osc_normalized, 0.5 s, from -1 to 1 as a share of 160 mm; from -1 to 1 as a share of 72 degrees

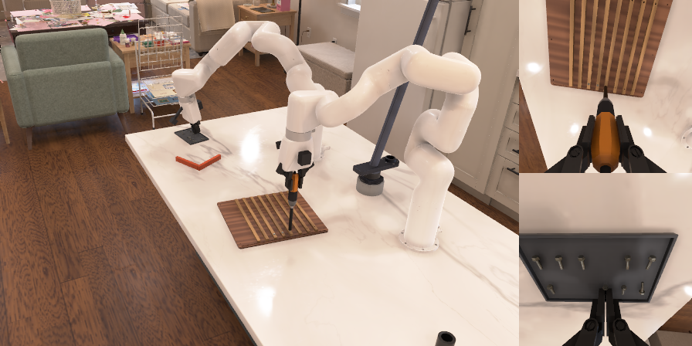R 416 -733 791, -22 -2 -97, 16 -99 -2, 2. L 416 121 964, 2 0 -100, -100 0 -2, 27. Camera 1141 1253 1740, -41 -77 -49, -89 46 2

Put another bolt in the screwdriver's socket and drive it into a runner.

[0.000, 0.000, 0.000, 0.000, 0.000, 0.000, 1.00, 0.000, 0.000, 0.000, 0.000, 0.000, 0.000, 0.97]
